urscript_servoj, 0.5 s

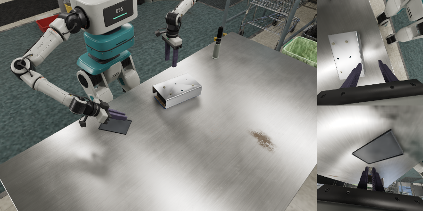R joints 12 72 -32 97 -60 52 -79, 433 -287 811, 26 71 -66, -94 34 0, 13. L joints 94 38 -95 114 92 -87 -33, 400 131 913, 1 0 -100, -95 32 -1, 64. Torso joints 346. Base. Camera 1125 -832 1745, -46 54 -70, 76 65 1
servoj([0.2010, 1.2635, -0.5535, 1.6911, -1.0425, 0.9089, -1.3726]) # right
rq_move(228) # right
servoj([1.6457, 0.6667, -1.6523, 1.9916, 1.6082, -1.5106, -0.5741]) # left
rq_move(128) # left
set_torso([0.346])
set_base([0.000, 0.000, 0.0000])

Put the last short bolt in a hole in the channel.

servoj([0.2164, 1.2604, -0.5604, 1.7202, -1.0796, 0.8978, -1.3659]) # right
rq_move(240) # right
servoj([1.6409, 0.6884, -1.6507, 1.9921, 1.6115, -1.5082, -0.5342]) # left
rq_move(118) # left
